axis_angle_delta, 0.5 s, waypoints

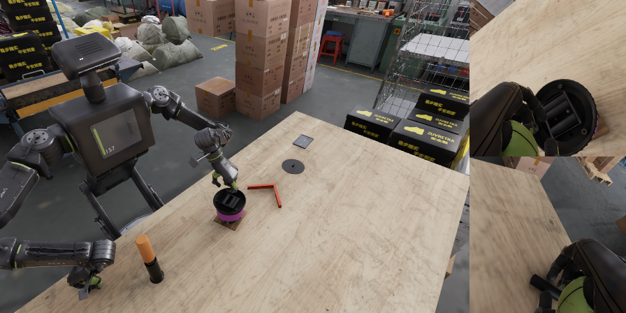R 324 -337 3, 0 0 -100, -77 -64 0, 6, tips 18 31 106, 18 62 108, 7 44 74, -10 40 66, -21 39 60. L 448 186 149, -16 -4 -99, -95 -26 16, 14, tips 17 -27 107, 17 -67 108, 7 -44 74, -10 -40 66, -21 -39 59. Base. Camera 945 -295 884, -52 57 -64, 75 67 -1

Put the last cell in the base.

right position: 0.0 0.0 0.0; gripper: 0.0; thumb: 0.0 0.4 0.0; index: 0.1 -0.8 0.0; middle: 0.0 0.0 -0.1; ring: 0.0 0.0 0.0; little: -0.1 0.0 -0.1
left position: 0.0 0.0 0.0; gripper: 1.3; thumb: 0.0 -0.1 -0.1; index: -0.1 0.0 0.0; middle: 0.0 0.0 0.0; ring: 0.0 0.0 0.0; little: 0.0 0.0 0.0
